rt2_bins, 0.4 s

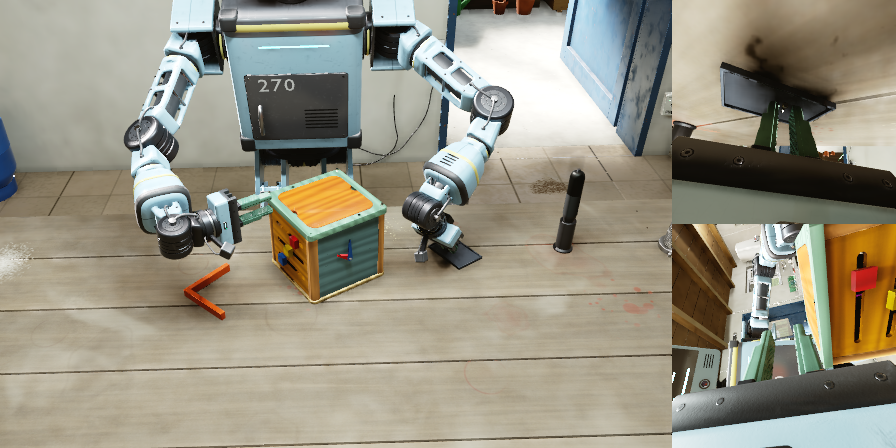R 512 -62 242, -52 85 1, -1 1 -100, 24. L 386 371 19, -42 41 -81, -70 -71 0, 14. Base. Camera 1756 80 1049, -82 1 -57, 2 100 -2

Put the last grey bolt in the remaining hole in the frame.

0 128 128 128 128 128 128 200 128 128 128 128 128 128 255 128 128 128
